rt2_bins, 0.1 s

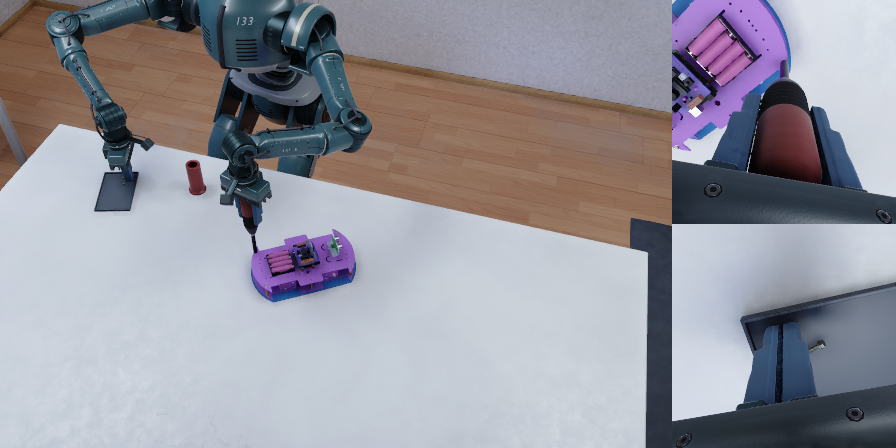R 444 -154 15, 0 0 -100, 86 50 0, 2. L 520 317 169, 0 2 -100, -9 -100 -2, 35. Base. Camera 1404 1029 1378, -59 -32 -74, -48 88 0

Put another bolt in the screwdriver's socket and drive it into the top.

0 128 128 128 128 128 128 255 128 128 128 128 128 128 255 128 128 128
